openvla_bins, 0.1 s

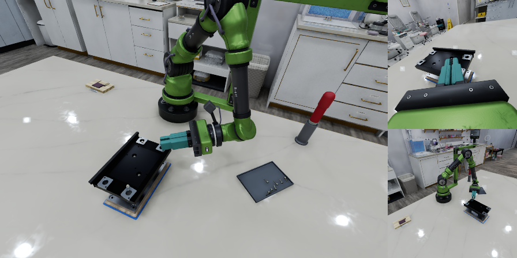R -79 38 520, -99 17 -4, -14 -66 74, 6. Camera 500, 6 -74 -67

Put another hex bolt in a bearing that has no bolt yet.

128 129 129 128 128 128 0
